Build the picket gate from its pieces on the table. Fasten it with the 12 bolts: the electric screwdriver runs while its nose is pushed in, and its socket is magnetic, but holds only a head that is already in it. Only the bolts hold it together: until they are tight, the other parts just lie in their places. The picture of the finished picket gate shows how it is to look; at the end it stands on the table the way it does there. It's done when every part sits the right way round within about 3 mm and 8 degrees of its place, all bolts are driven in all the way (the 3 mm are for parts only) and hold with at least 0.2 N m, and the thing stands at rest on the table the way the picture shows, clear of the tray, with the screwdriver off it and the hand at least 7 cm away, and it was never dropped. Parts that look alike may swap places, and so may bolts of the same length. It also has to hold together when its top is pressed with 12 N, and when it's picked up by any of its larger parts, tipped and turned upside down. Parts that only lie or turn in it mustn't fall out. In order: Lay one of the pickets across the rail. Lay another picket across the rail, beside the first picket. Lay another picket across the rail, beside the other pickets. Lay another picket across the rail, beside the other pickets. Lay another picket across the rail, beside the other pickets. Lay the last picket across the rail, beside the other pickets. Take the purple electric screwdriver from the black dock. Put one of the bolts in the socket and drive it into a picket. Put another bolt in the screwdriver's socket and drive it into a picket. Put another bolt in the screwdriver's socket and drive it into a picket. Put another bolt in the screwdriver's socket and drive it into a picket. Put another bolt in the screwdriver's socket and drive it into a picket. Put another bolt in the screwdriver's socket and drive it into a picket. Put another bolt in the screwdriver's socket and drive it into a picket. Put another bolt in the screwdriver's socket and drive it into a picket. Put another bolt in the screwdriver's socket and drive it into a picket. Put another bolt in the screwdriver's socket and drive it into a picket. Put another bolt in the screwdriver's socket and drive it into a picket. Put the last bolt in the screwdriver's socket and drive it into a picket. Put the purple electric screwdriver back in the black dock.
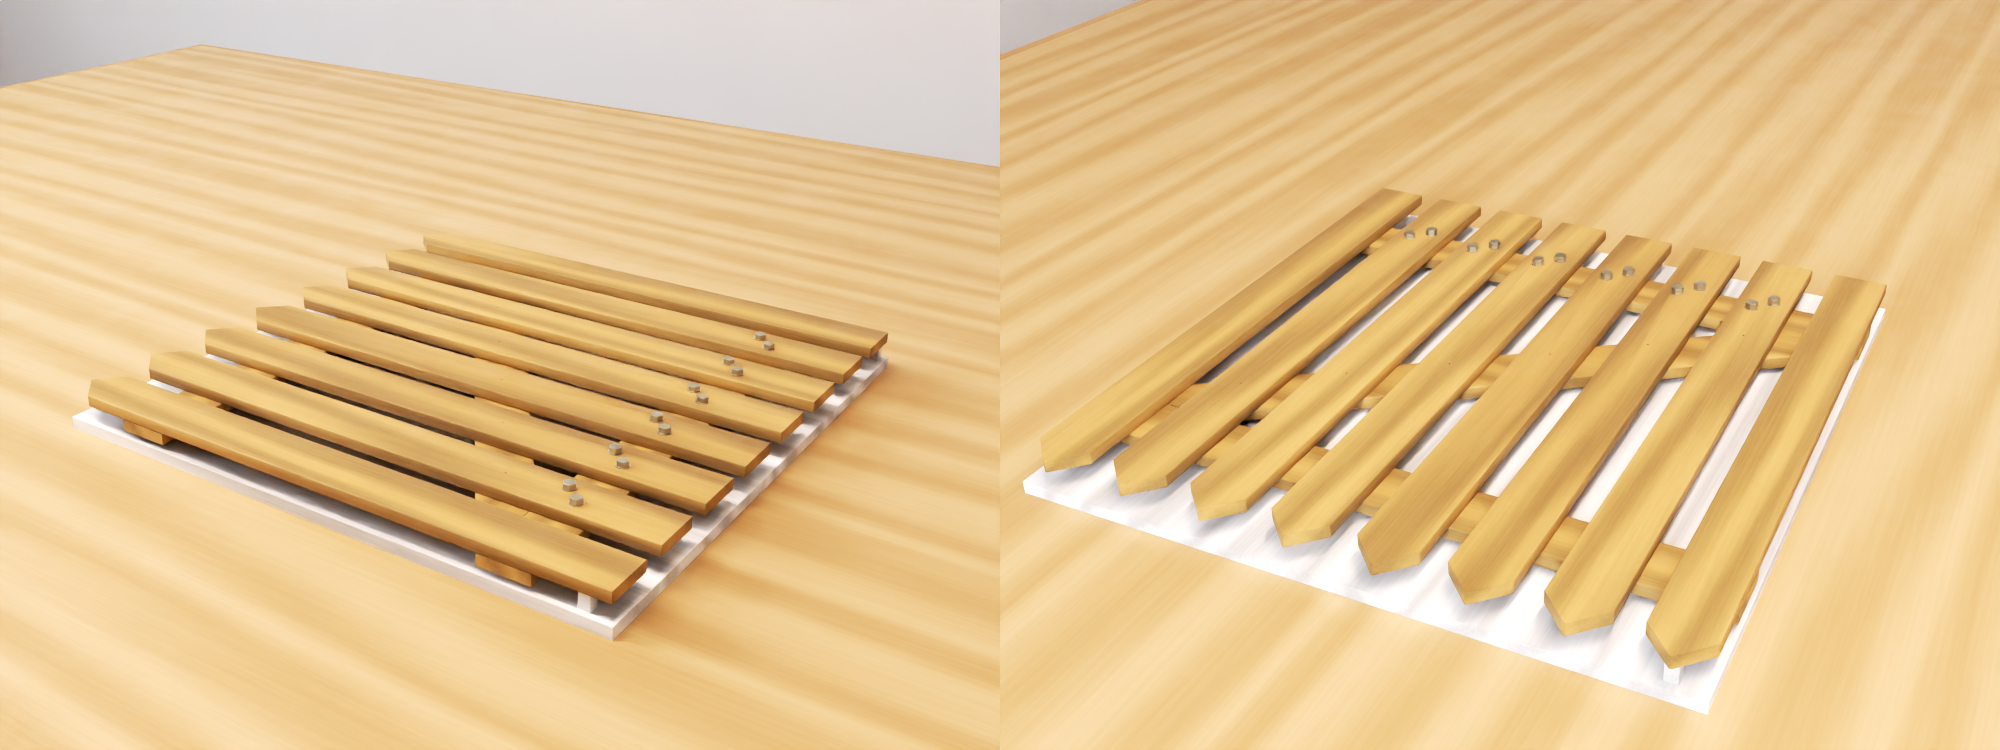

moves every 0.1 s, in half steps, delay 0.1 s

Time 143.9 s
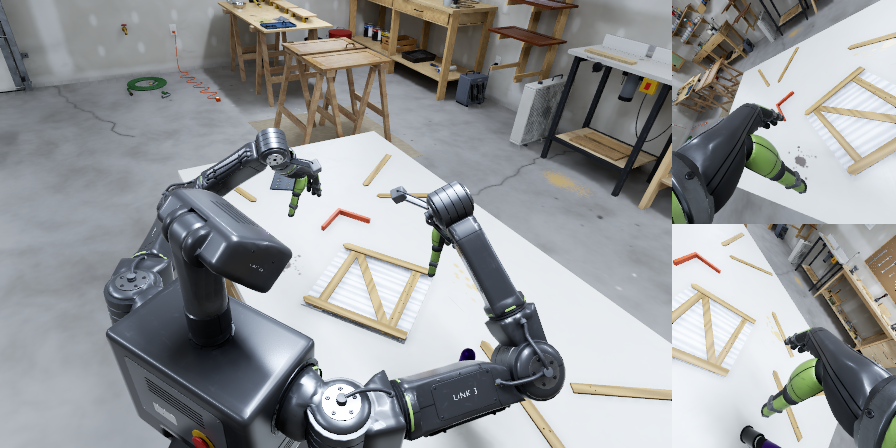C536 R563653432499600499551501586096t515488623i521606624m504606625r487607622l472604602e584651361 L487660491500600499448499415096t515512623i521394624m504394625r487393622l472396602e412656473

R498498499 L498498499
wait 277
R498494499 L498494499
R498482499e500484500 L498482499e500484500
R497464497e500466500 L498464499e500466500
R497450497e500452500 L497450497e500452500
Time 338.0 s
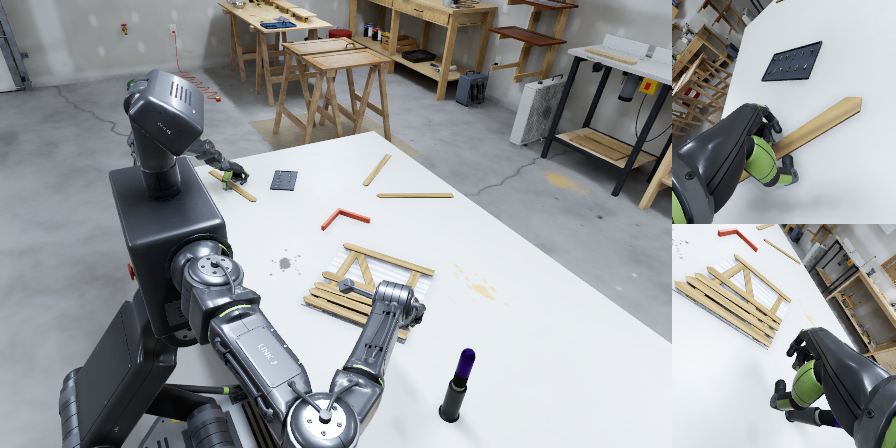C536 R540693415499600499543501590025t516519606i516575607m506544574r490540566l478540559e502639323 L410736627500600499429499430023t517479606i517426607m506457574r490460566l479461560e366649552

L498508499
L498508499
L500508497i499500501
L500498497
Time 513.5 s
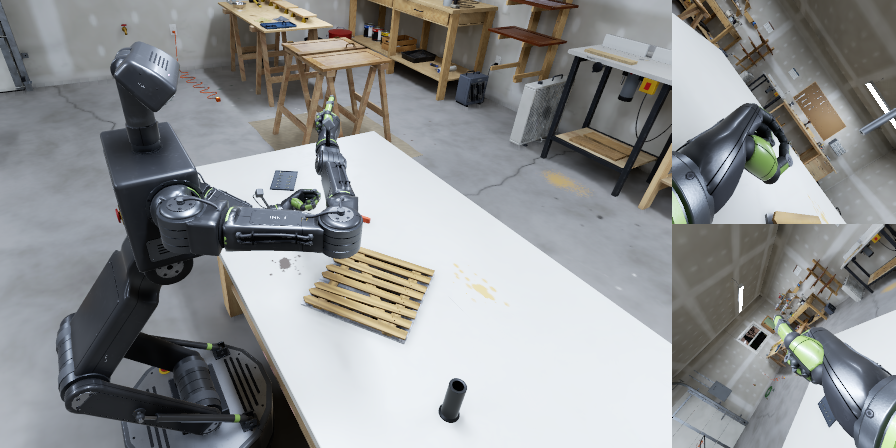C536 R487628558431490571572488568000t567594579i522544575m505540571r489538569l471545575e508639432 L498702557596481479480508402000t518461606i519448608m507456569r490459562l478460555e380705571

L518488440484484492500
L512490460489490494500
L504494480
hold
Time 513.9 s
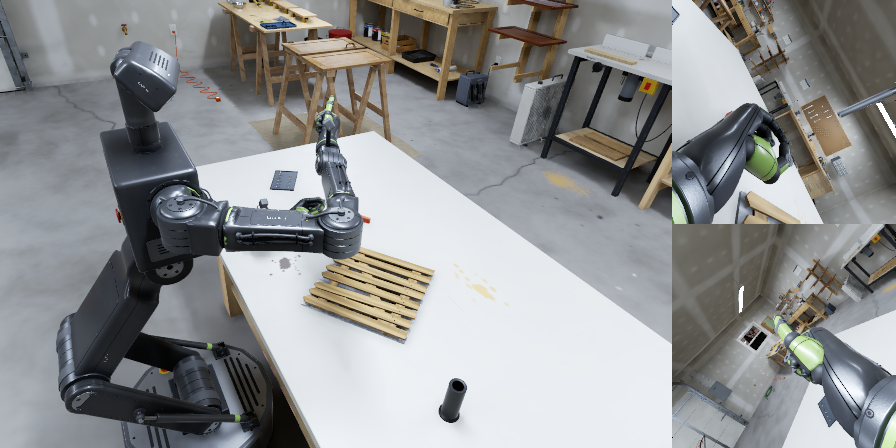C536 R487628557431489571572487568000t567594579i522544575m505540571r489538569l471545575e508639432 L501701548596476489488500401000t518461606i519448608m507456569r490459562l478460555e386709562

L497498500500500500500
hold
hold
Lt500498499
hold
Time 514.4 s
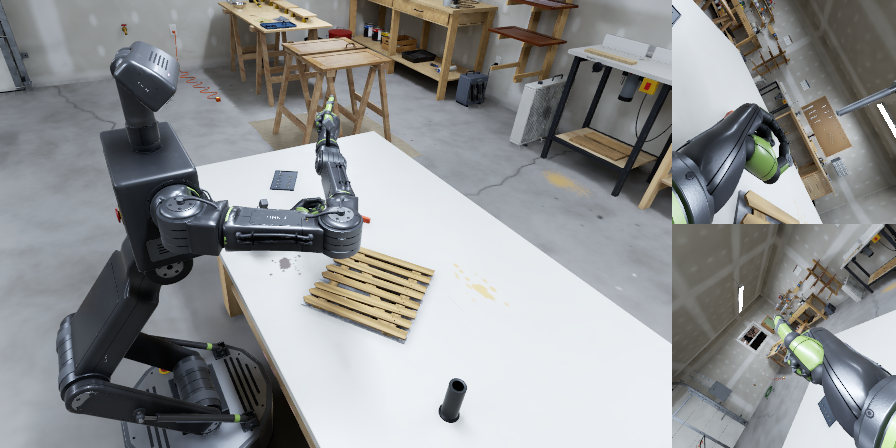C536 R487628557431490571572488568000t567594579i522544575m505540571r489538569l471545575e508639432 L501701548596476489489500401000t518461606i519448608m507456569r490459562l478460555e387709561

hold
hold
hold
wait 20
R497506500498504499500
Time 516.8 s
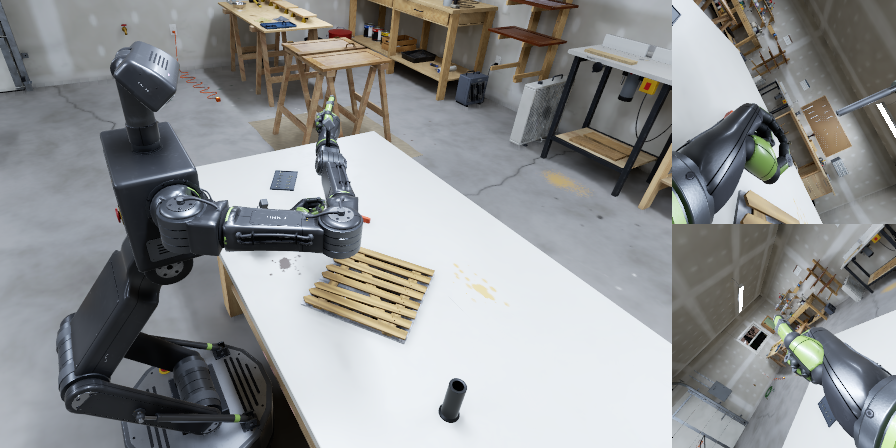C536 R487628557431490571572488568000t567594579i522544575m505540571r489538569l471545575e508639432 L501701548596476489488500401000t517461606i519448608m507456569r490459562l478460555e387709561

R498518499498510499500
R502536501498518499500
R506554505496524499500
R506560508496528499500
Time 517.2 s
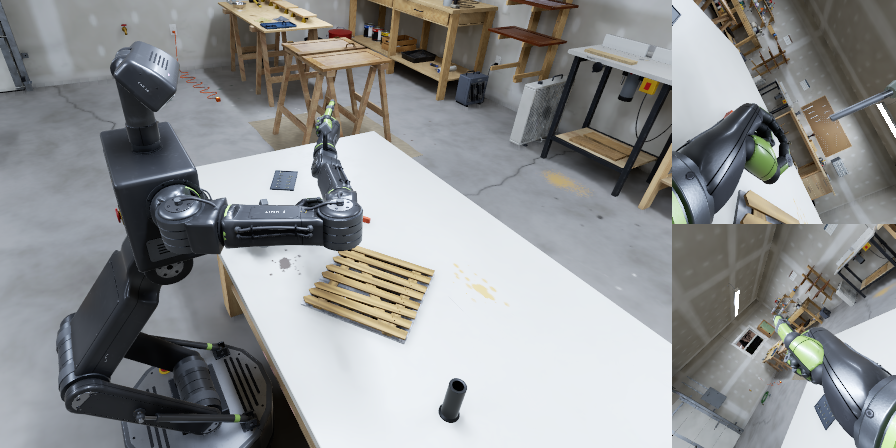C536 R488634558438490578578488561000t567594579i522544575m505540571r489538569l471545575e507631433 L501701548596476489488500401000t517461606i519448608m507456569r490459562l478460555e387709561

R508556509496528499500
R505542507496520499500
R502526504496512499500
R499512502
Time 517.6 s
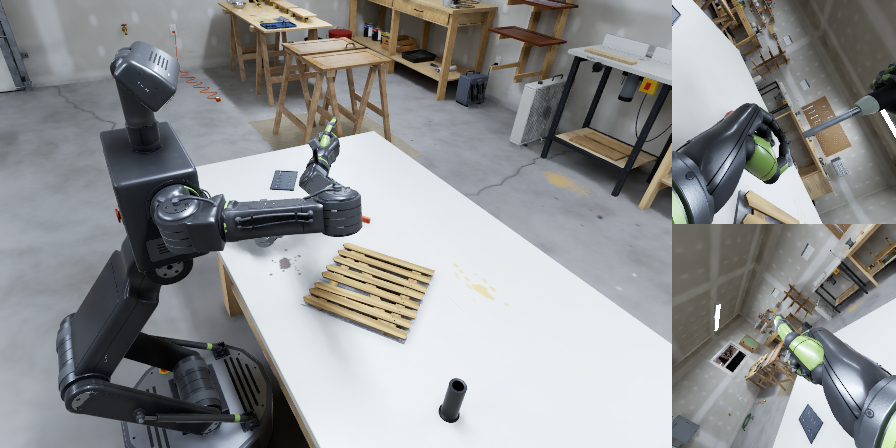C536 R490644560451492587587489548000t567594579i522544575m505540571r489538569l471545575e507630438 L501701548596476489488500401000t517461606i519448608m507456569r490459562l478460555e387709561

R497504500
R498500499
R497500497 L498498499
hold
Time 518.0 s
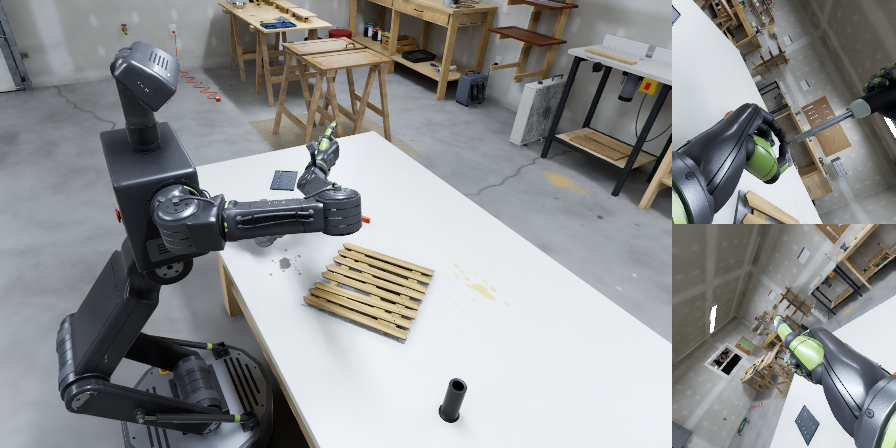C536 R491647560453493588588490546000t567594579i522544575m505540571r489538569l471545575e507631439 L501701548596476489488500401000t517461606i519448608m507456569r490459562l478460555e387709561

hold
R498498499
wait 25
R498500499
R500506500
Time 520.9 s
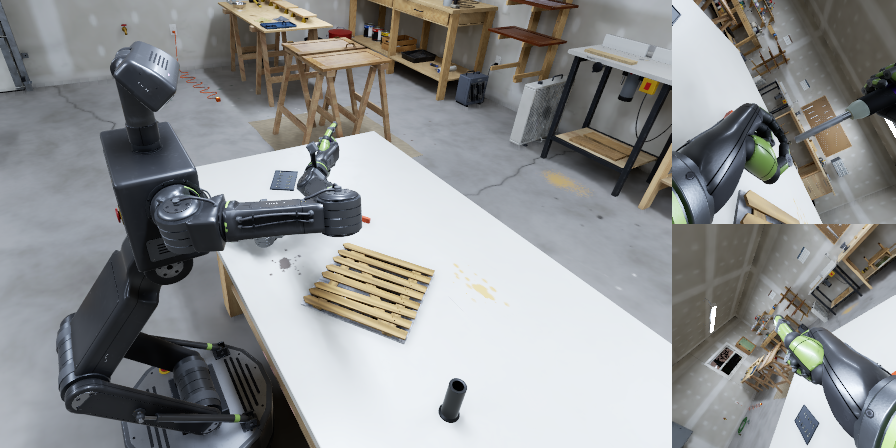C536 R491647560453493588588490546000t567594579i522544575m505540571r489538569l471545575e507631439 L501701548596476489488500401000t517461606i519448608m507456569r490459562l478460555e387709561

R500506500
hold
hold
hold
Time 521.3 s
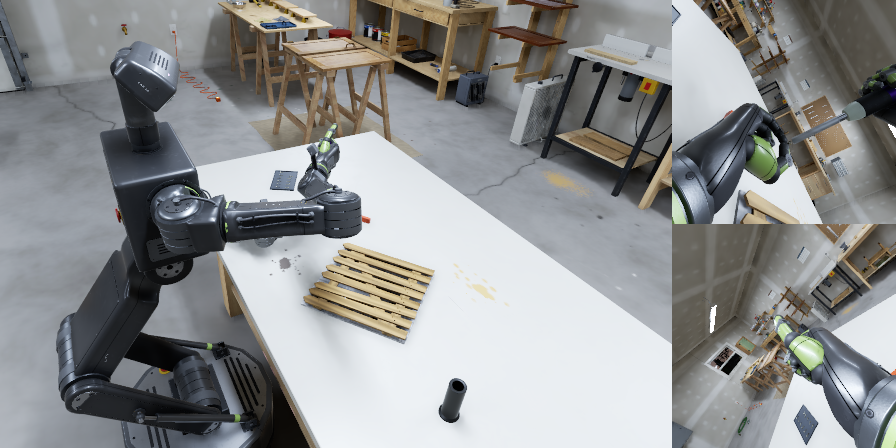C536 R491648560453493588588490546000t567594579i522544575m505540571r489538569l471545575e507632439 L501701548596476489488500401000t517461606i519448608m507456569r490459562l478460555e387709561

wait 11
R497502497
R496506499
R496506499
R498504499
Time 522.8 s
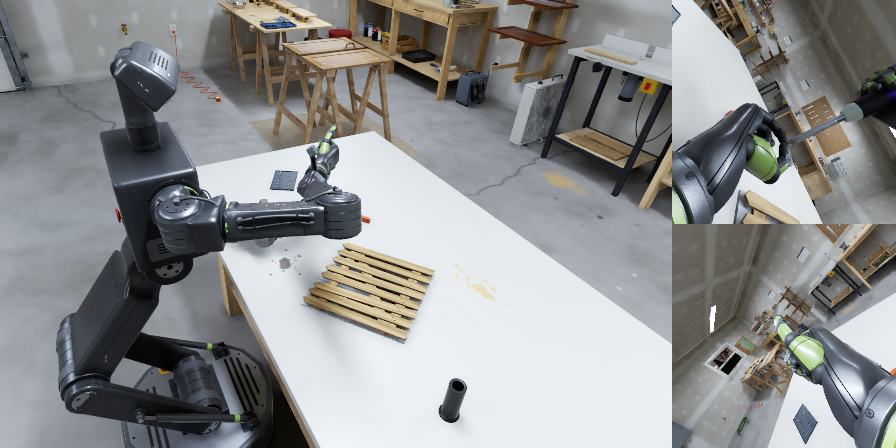C536 R491650560453493588588490546000t567594579i522544575m505540571r489538569l471545575e507633439 L501701548596476489488500401000t517461606i519448608m507456569r490459562l478460555e387709561

hold
R500498500
R500496500
R498494499
R498490499r500500496
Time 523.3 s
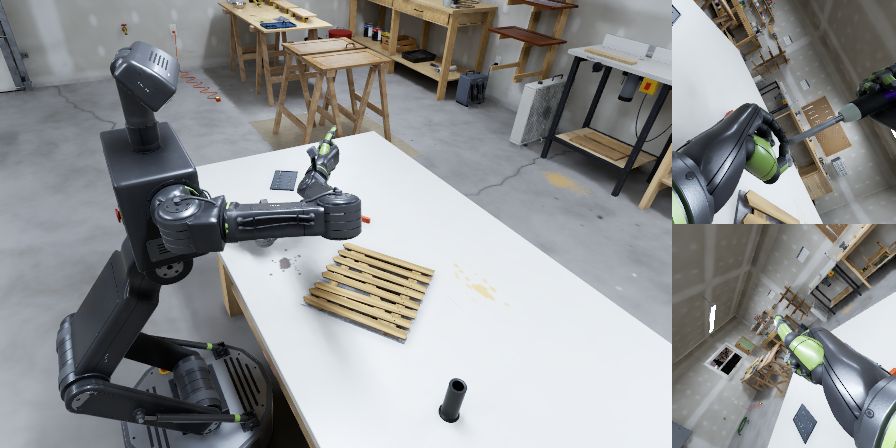C536 R491650560453493588588490546000t567594579i522544575m505540571r489537569l471545575e507634439 L501701548596476489488500401000t517461606i519448608m507456569r490459562l478460555e387709561

R498486499
R498484499
R497482497i501500496m500501495
Re499488502
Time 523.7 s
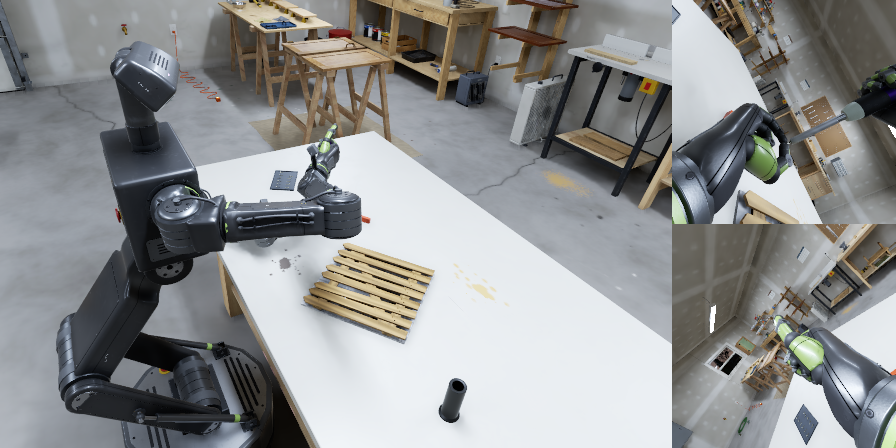C536 R491648560453493588588490546000t567594579i522544575m505540571r489537569l471545575e507632439 L501700548596476489488500401000t517461606i519448608m507456569r490459562l478460555e387709561

hold
Ri500500496 Lt500499500i500502499
hold
R497496500
hold
R498496499
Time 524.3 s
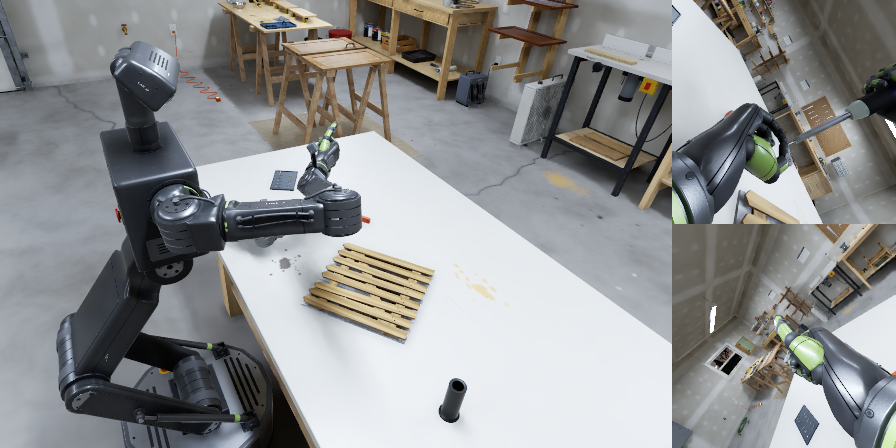C536 R491647560453493588588490546000t567594579i522543575m505539571r489537569l471545575e507631439 L501701548596476489488500401000t517460606i519449608m507456569r490459562l478460555e387709561

hold
hold
hold
hold
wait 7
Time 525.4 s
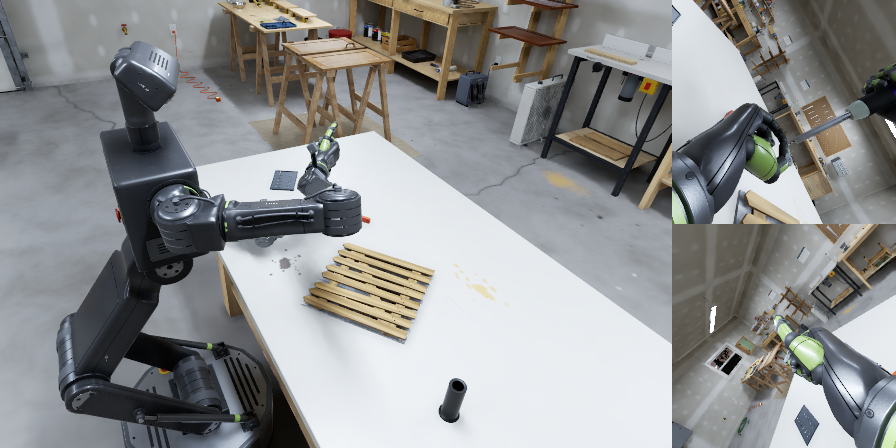C536 R491647560453493588588490546000t567594579i522543575m505539571r489537569l471545575e507631439 L501701548596476489488500401000t517460606i519449608m507456569r490459562l478460555e387709561

hold
hold
hold
hold
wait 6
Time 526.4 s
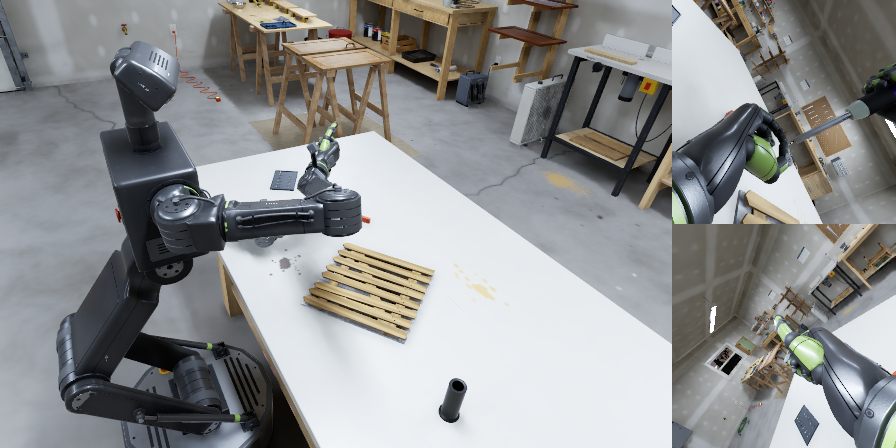C536 R491647560453493588588490546000t567594579i522543575m505539571r489537569l471545575e507631439 L501701548596476489488500401000t517460606i519449608m507456569r490459562l478460555e387709561

hold
hold
hold
hold
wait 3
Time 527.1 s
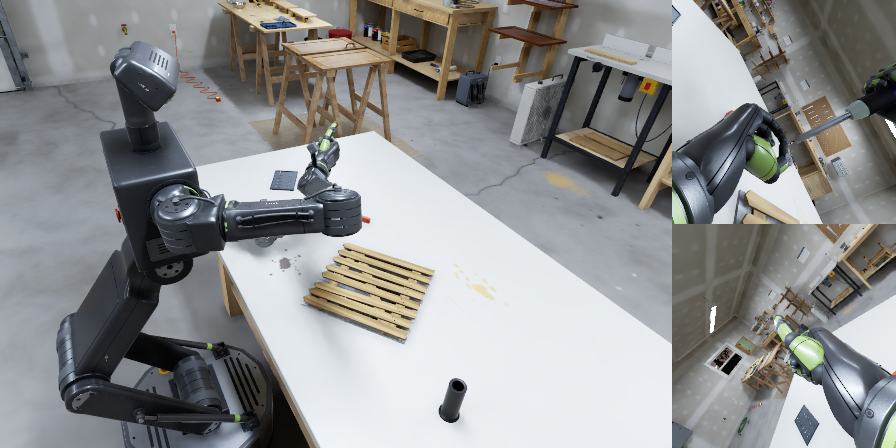C536 R491647560453493588588490546000t567594579i522543575m505539571r489537569l471545575e507631439 L501701548596476489488500401000t517460606i519449608m507456569r490459562l478460555e387709561

hold
hold
hold
hold
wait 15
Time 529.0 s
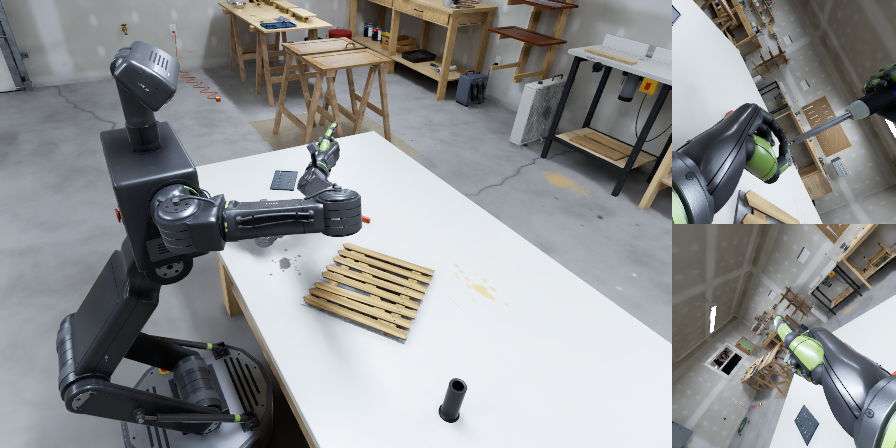C536 R491647560453493588588490546000t567594579i522543575m505539571r489537569l471545575e507631439 L501701548596476489488500401000t517460606i519449608m507456569r490459562l478460555e387709561

hold
hold
hold
hold
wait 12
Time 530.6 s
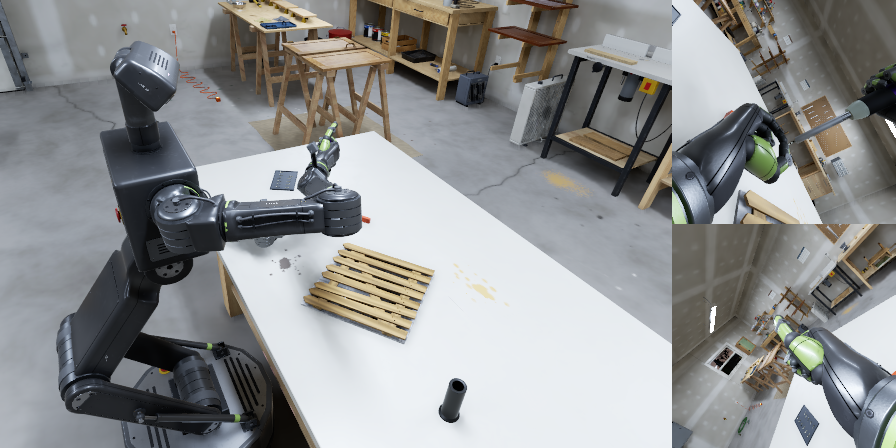C536 R491647560453493588588490546000t567594579i522543575m505539571r489537569l471545575e507631439 L501701548596476489488500401000t517460606i519449608m507456569r490459562l478460555e387709561

hold
hold
hold
hold
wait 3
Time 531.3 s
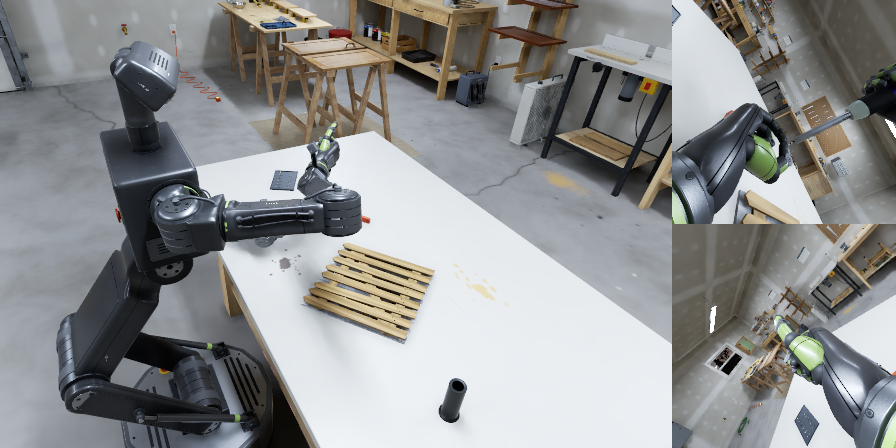C536 R491647560453493588588490546000t567594579i522543575m505539571r489537569l471545575e507631439 L501701548596476489488500401000t517460606i519449608m507456569r490459562l478460555e387709561

hold
hold
R498492499 Lt500500499i500501499m499500501l501500501
R501486498 Lt500499500i500499500m499500502r500500502l501500502
R511482493497496503500 L496496502502500501500t500506501i499492500m500501504l500500503
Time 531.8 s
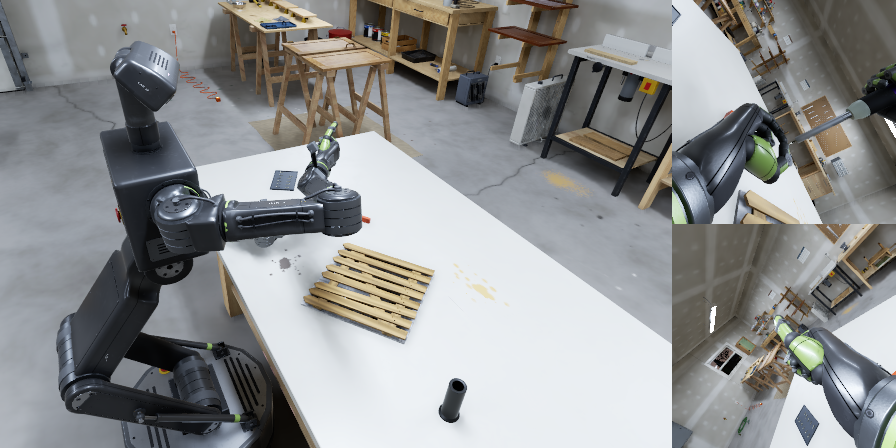C536 R491646560453493588588490546000t567594579i522543575m505539571r489537569l471545575e507631438 L501701548596476489488500401000t517460606i519448608m506456570r490459562l479461556e387709561

R521482487495492509500 L492494506502502504500t500507501i499491500r500500502l500500502
R535490479494490511500 L483492517504506511500t500506500m500500502r500500502l500500502
R545500477493488512500 L473486530506512521500m500499502r500500502
R546508476491488514500e500544459 L464482540508516525500
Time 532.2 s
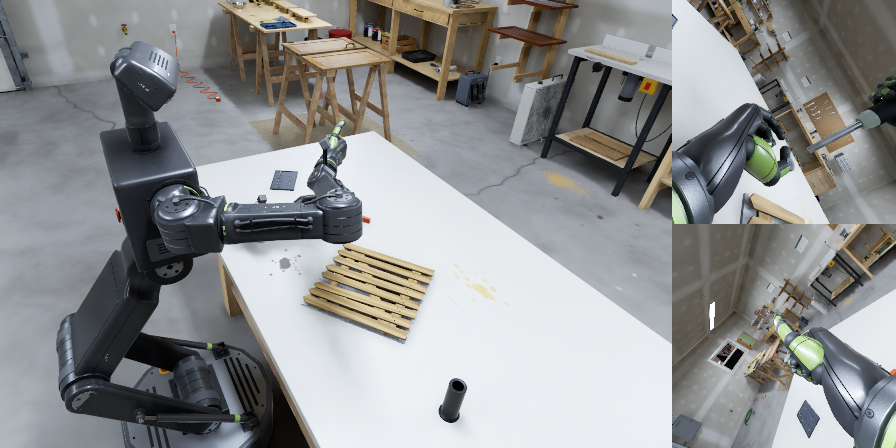C536 R497644557448492585585497552000t568594579i522543575m505539571r489537569l471545575e507631433 L498700551597482485485502401003t517466606i518440608m506457573r490459565l479461559e384708564

R539508478493490512500 L459478547511520527500
R532506480494492508500i500500496 L455478549513524529500
R527508483496494505500 L455478549514526527500
R528504484497498503500r500500496 L459478547513524521500
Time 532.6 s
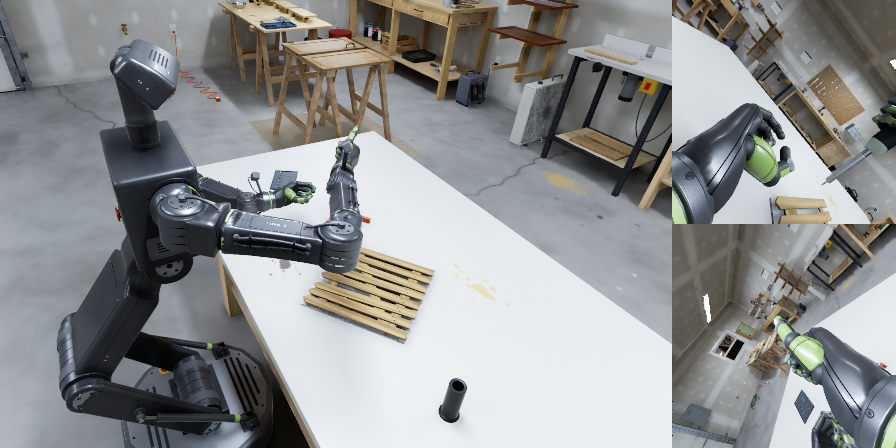C536 R506646553442492581581507558000t568594579i522543575m505539571r489537569l471545575e506648424 L489696561594506467467505406004t517467606i518439608m507456574r490459566l479461559e368692585

R535508479497500503500m500501495 L463480542514524517500
R540506476500500503500 L465482536517526514500
R547514468500502503500 L464484538520528514500
R553512463502504501500i500500496 L465482539521528512500
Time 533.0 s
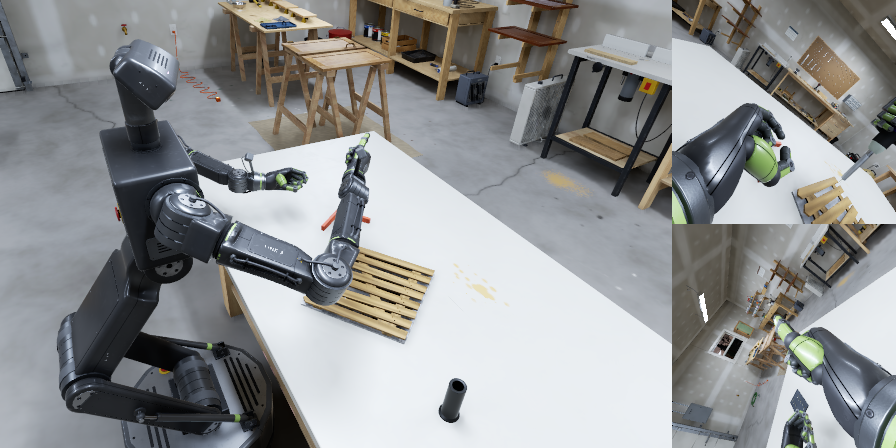C536 R515650548443491582581510558000t568594579i522543575m505539570r489536568l471545574e501667423 L481694569585522452449511415004t517467606i518439608m507456574r490459566l479461559e358673597

R557516462504510498500l500499499 L467484537522528508500
R557518462507514495500 L469484531523528503500
R559522460506516492500 L470488527523526503500
R556520460506516492500m500501495l500499498 L475490518522524502500
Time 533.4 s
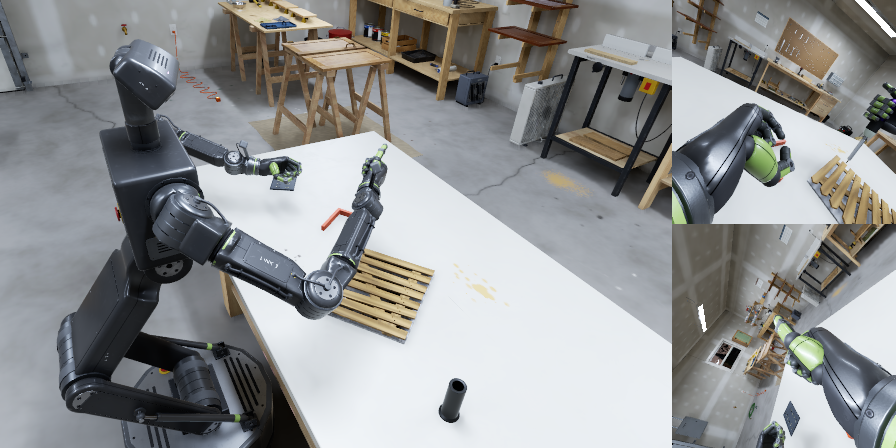C536 R528654540450490586586505551000t568594579i522543574m505539570r489536568l471544574e496676421 L473691576573535441432522430004t517467606i518439608m507456574r490459566l479461559e350662599

R544518466506514492500 L481492513518520500500e469544475
R535514469505514494500r500500496 L484496513517514501500e474566463
R533514473504514493500 L483494514517512501500
R541512469505514491500 L479492519521516499500
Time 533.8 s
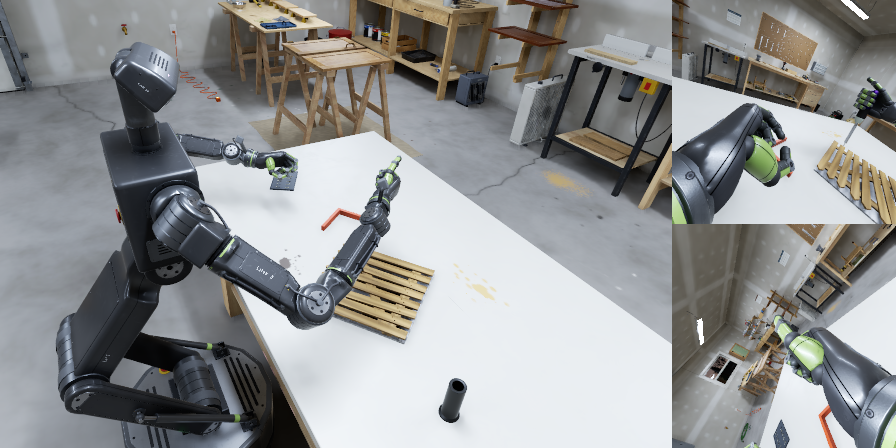C536 R536658534458488590591500542000t568594579i522543574m505538570r489536567l471544573e493682420 L470691579565543438425529441004t517467606i518439608m507456574r490459566l479461559e345670595

R548526464504514493500i500500496m500501495 L476492517525520497500
R553528461502516491500 L473490517531522497500
R551528459501516493500 L475490515534522499500
R551528459499512494500 L474492513533520501500
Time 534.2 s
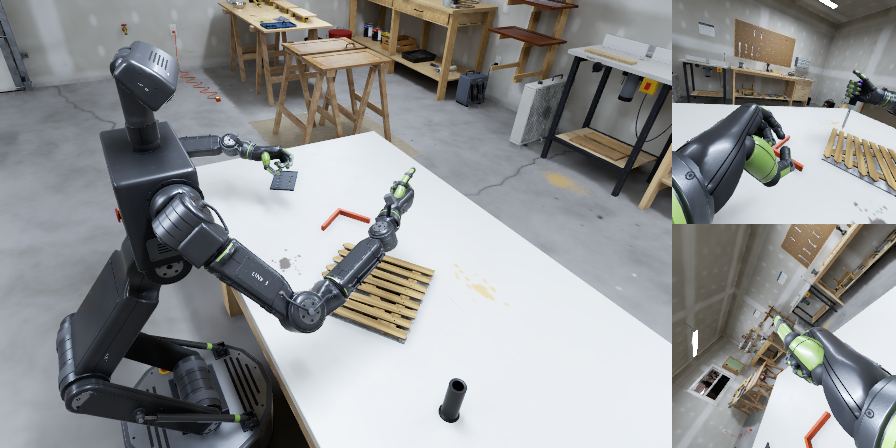C536 R547664527467489594594493532000t568594579i522542574m505538569r489536567l471544573e489688421 L464690583557555439418539459004t517467606i518439608m507456574r490459566l479461559e343679588

R551528459499510494500 L476492511534518502500
R551528459498508496500 L475496508536516504500
R550528461497506497500m500501495 L476498507535516505500
R544524466495506496500 L476496504535514508500
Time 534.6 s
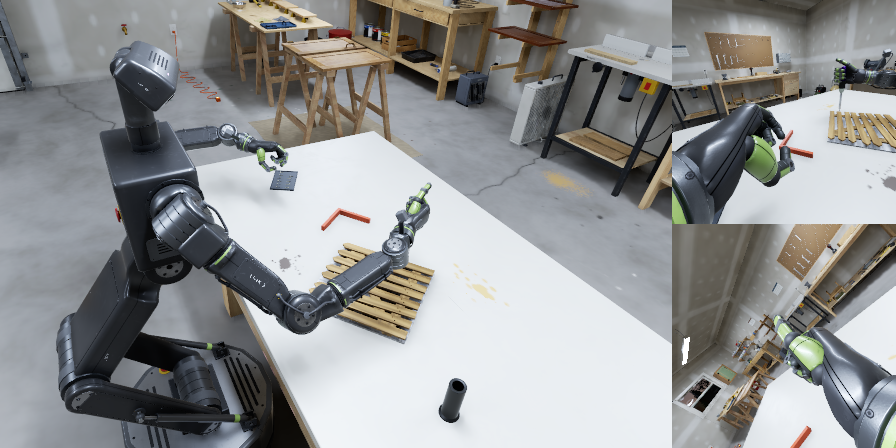C536 R559671519473490596596490526000t568594579i522542574m505538569r489536567l471544573e486691424 L459690586548571448413545481004t517467606i518439608m507456574r490459566l479461559e342675590

R532524474496504499500 L477496502535512511500
R518516484497502500500 L477498499534508515500
R508510491r500501496 L477500499533506517500
R501504496 L478500498530506520500e497418526
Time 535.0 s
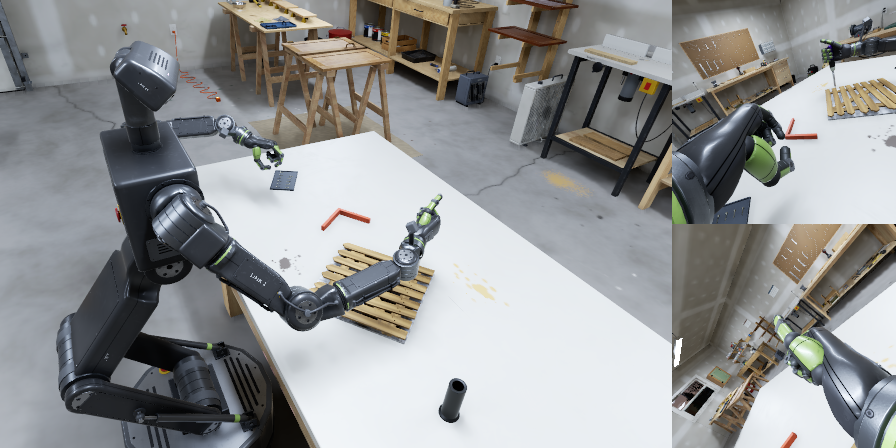C536 R566676514476492597597490524000t568594579i522542574m505538569r489536567l471544573e487690427 L453691587535588468407537501004t517467606i518439608m507456574r490459566l479461559e339662595

R498502499 L481500495529504524500
R498500499498500499500 L482502493528504526500e515430523
L482504493527502527500
R498500499 L482504493524502527500
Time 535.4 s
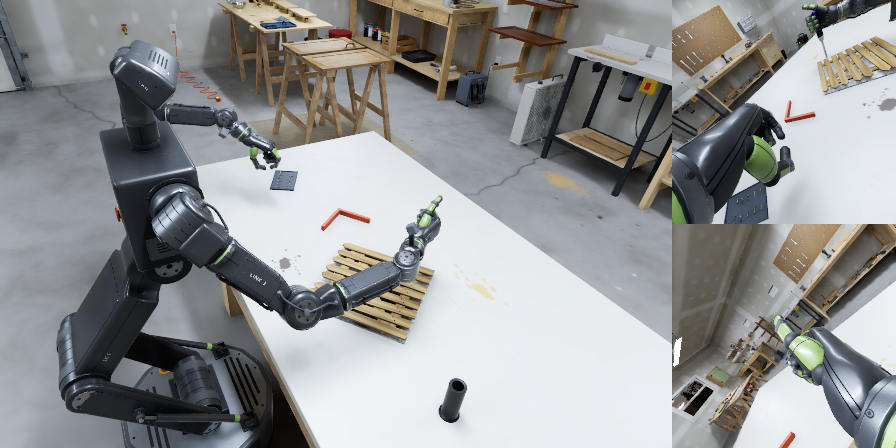C536 R566677514476492597597490523000t568594579i522542574m505538569r489535567l471544573e487690427 L449692587519597484403521509004t517467606i518439608m507456574r490459566l479461559e340649599

L483502496522500526500
L488502495516500521500
R498498499 L493500496511500515500
L495500496506502508500
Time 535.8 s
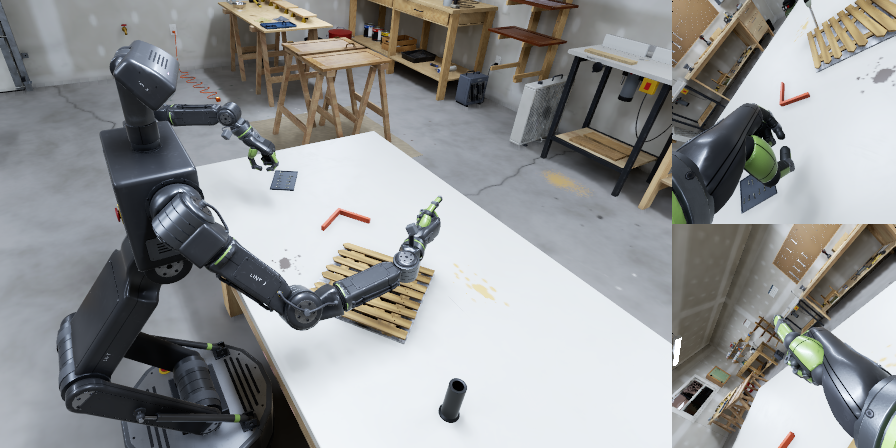C536 R566677515476492597597490523000t568594579i522542574m505538569r489535567l471544573e487690427 L446694587502600498401502511004t517467606i518439608m507456574r490459566l479461559e345653600

hold
hold
hold
hold
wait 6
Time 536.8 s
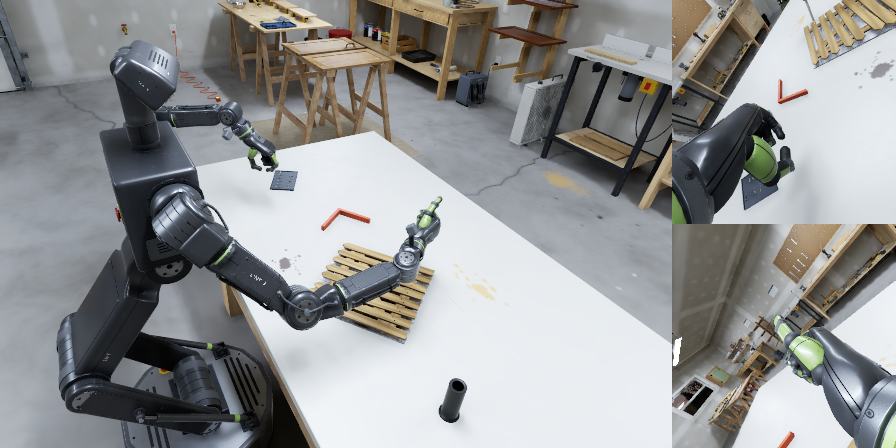C536 R566677515476492597597490524000t568594579i522542574m505538569r489535567l471544573e487690427 L446694587500600500401500512004t517467606i518439608m507456574r490459566l479461559e347655601

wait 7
R497498500
R496500505
R496500507
hold
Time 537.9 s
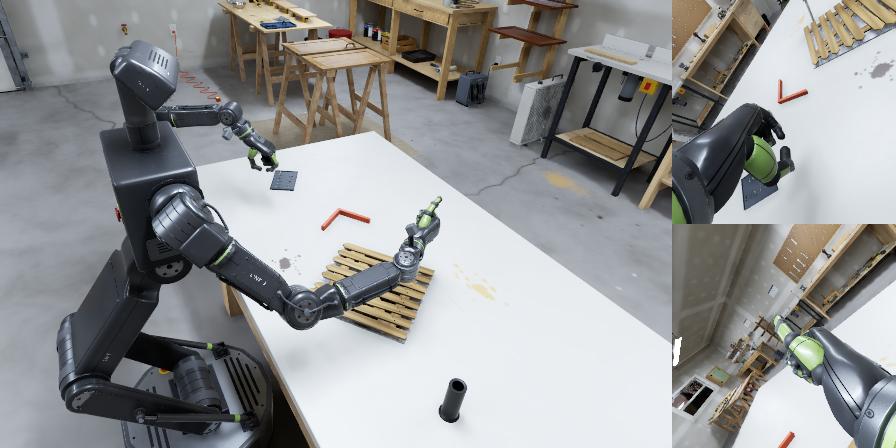C536 R565678515476492597597490524000t568594579i522542574m505538569r489535567l471544573e487691428 L446694587500600500401500512004t517467606i518439608m507456574r490459566l479461559e347655601

hold
hold
L497496497
hold
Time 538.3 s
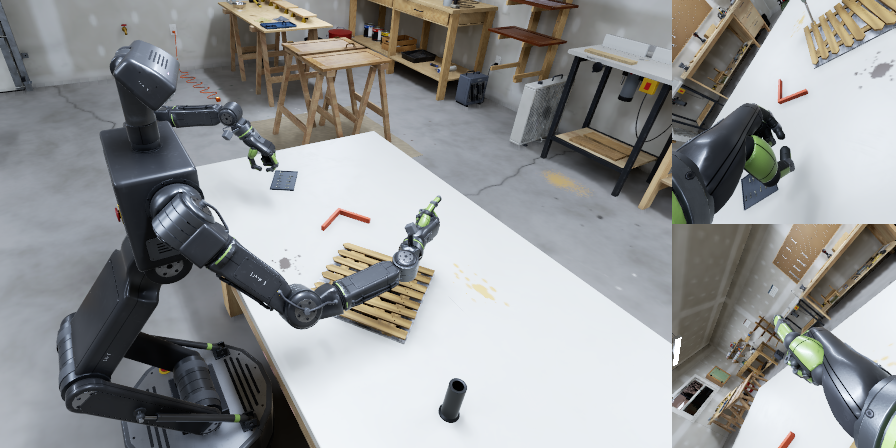C536 R565678516476492597597490524000t568594579i522542574m505538569r489535567l471544573e487691428 L446694587500600500401500512004t517467606i518439608m507456574r490459566l479461559e347655601

hold
R498498499
hold
L498498499
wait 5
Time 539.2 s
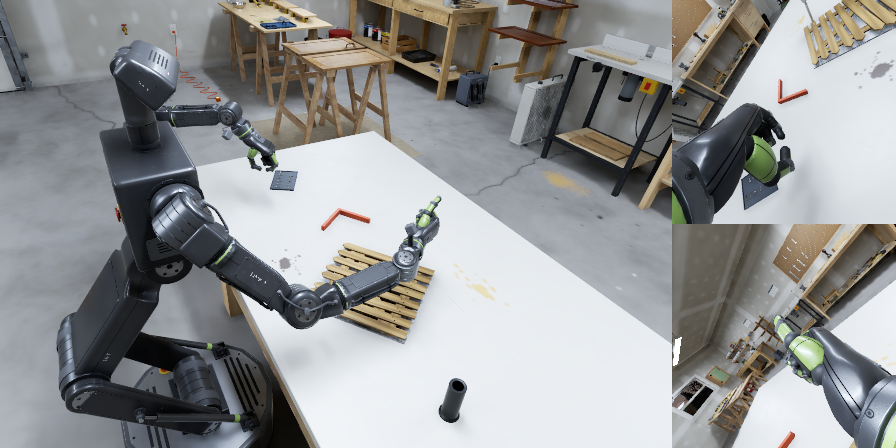C536 R565678516476492597597490524000t568594579i522542574m505538569r489535567l471544573e487691428 L446694587500600500401500512004t517467606i518439608m507456574r490459566l479461559e347655601

hold
R498498496
R498504496
R498508496
R498508499e501502498
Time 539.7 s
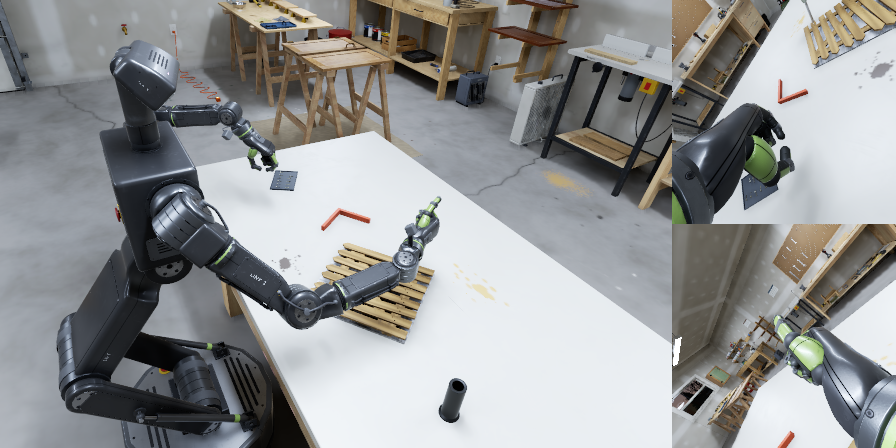C536 R565679516476492597597490523000t568594579i522542574m505538569r489535567l471544573e487691428 L446694587500600500401500512004t517467606i518439608m507456574r490459566l479461559e347655601

R500504497
R500506497
R501510498m500501495
R500498497i500500496
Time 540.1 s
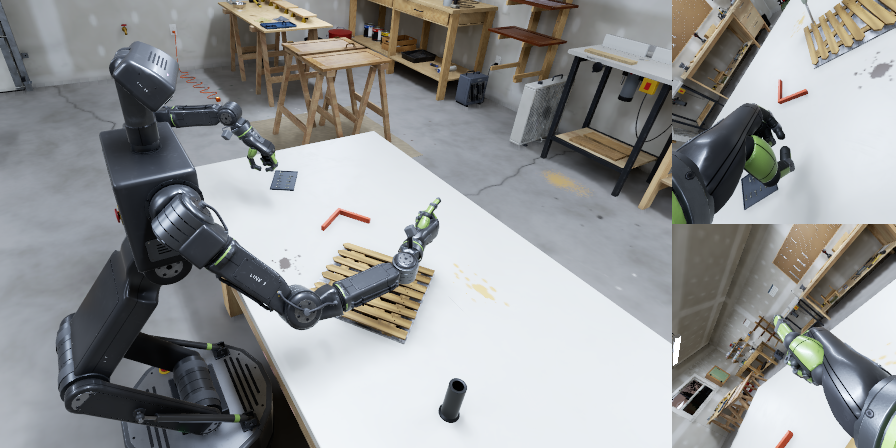C536 R565680516476493597597490524000t568594579i522542574m505538569r489535567l471544573e487691429 L445693587500600500401500512004t517467606i518439608m507456574r490459566l479461559e347655601

hold
hold
R498498499
Rr500501496
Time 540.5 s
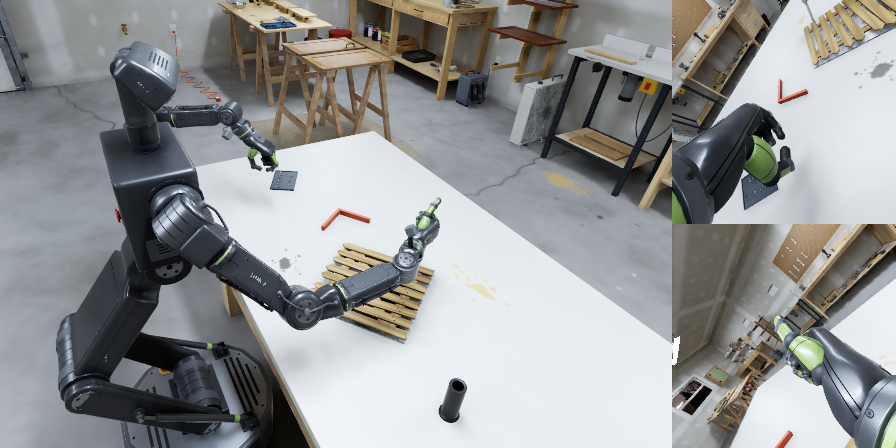C536 R565679516476493597597490524000t568594579i522542574m505537569r489535567l471544573e487691428 L446694587500600500401500512004t517467606i518439608m507456574r490459566l479461559e347655601

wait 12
R498494499
R498492499
R500488497
R500488497
R497490497
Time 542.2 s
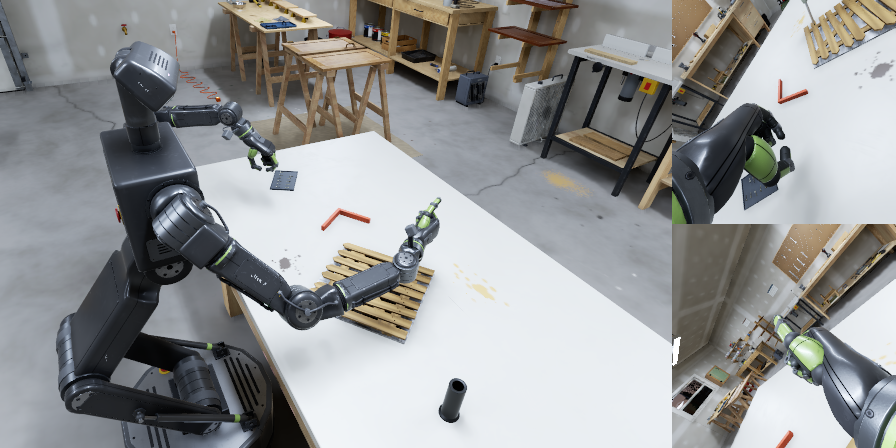C536 R566679516476493597597490524000t568594579i522542574m505537569r489535566l471544573e487691428 L446694587500600500401500512004t517467606i518439608m507456574r490459566l479461559e347655601

hold
hold
hold
hold
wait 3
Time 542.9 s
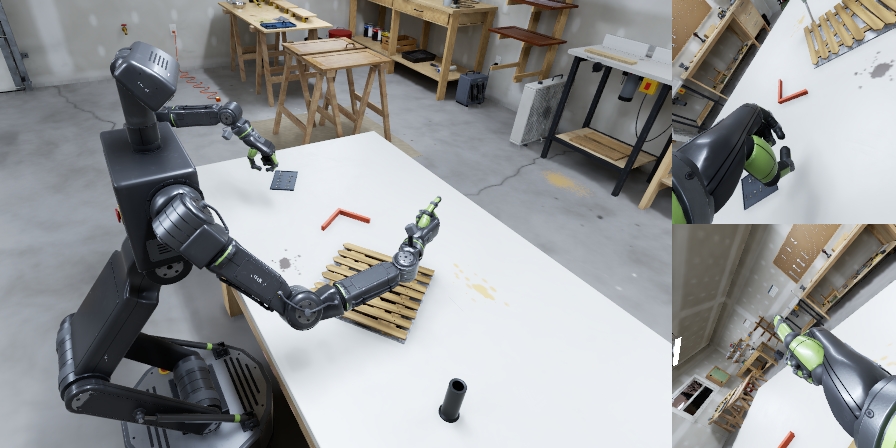C536 R565678516476492597597490524000t568594579i522542574m505537569r489535566l471544573e487691428 L446694587500600500401500512004t517467606i518439608m507456574r490459566l479461559e347655601

hold
hold
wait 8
R500500497
R501502496
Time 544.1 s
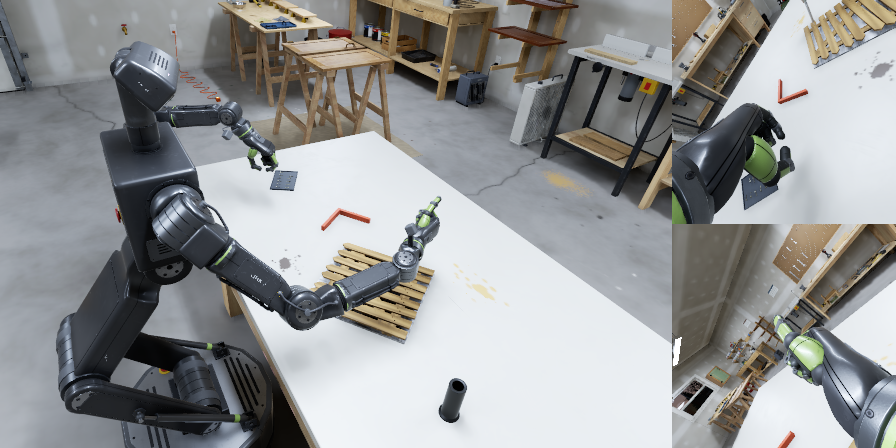C536 R565678516476492597597490524000t568594579i522542574m505537569r489535566l471544573e487691428 L446694587500600500401500512004t517467606i518439608m507456574r490459566l479461559e347655601

hold
R500498497
hold
hold
R498496499
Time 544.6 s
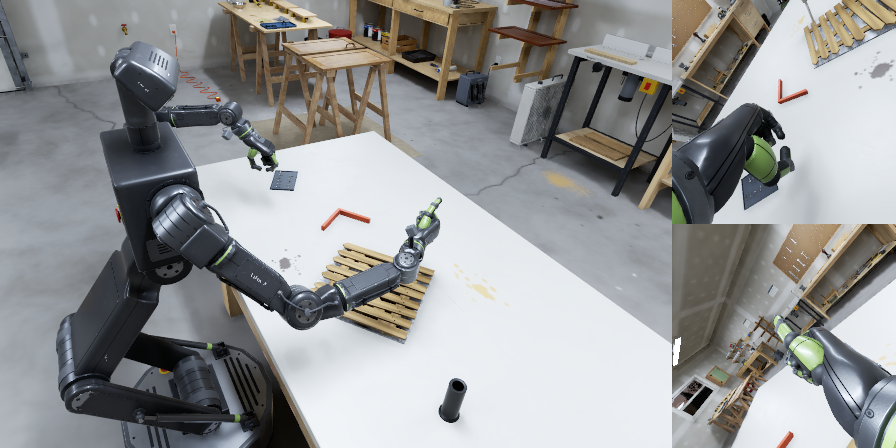C536 R566679515476492597597490523000t568594579i522542574m505537569r489535566l471544573e487691428 L446694587500600500401500512004t517467606i518439608m507456574r490459566l479461559e347655601

hold
hold
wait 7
R498498499
R498502499
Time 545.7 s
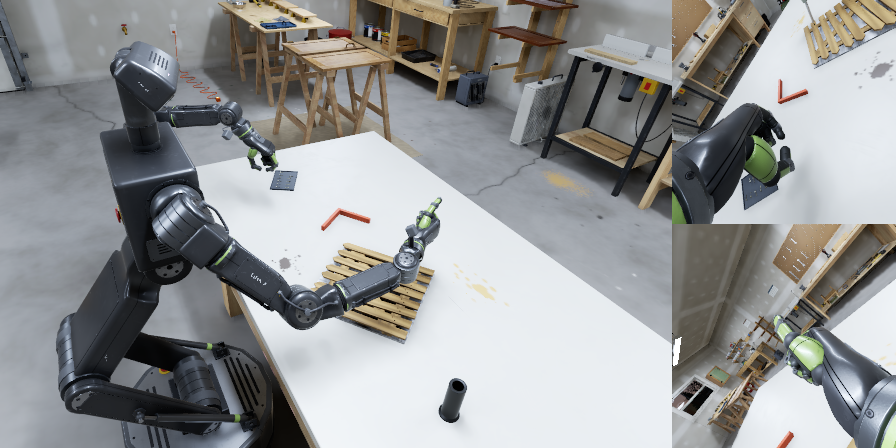C536 R566679515476492597597490524000t568594579i522542574m505537569r489535566l471544573e487691428 L446694587500600500401500512004t517467606i518439608m507456574r490459566l479461559e347655601

R498506499
R500506497
R500506497
R500510497
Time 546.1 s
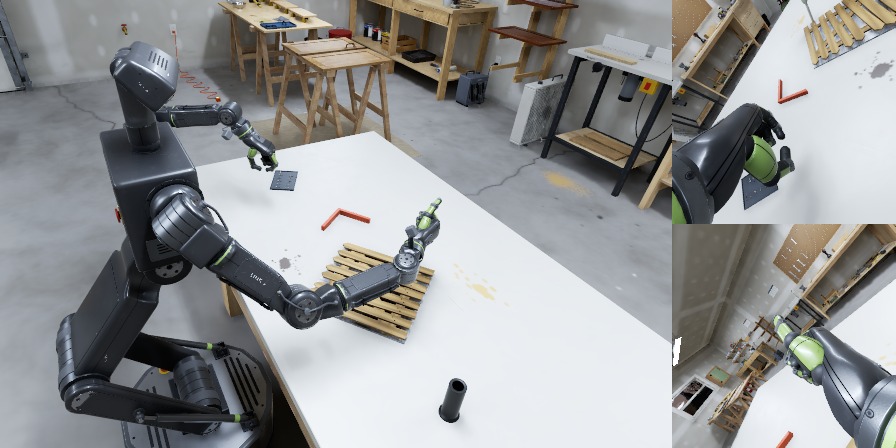C536 R566680515476493597597490524000t568594579i522542574m505537569r489535566l471544573e487691429 L445693587500600500401500512004t517467606i518439608m507456574r490459566l479461559e347655601

R500506497
R498506496
R498508496r500501496
R500510497
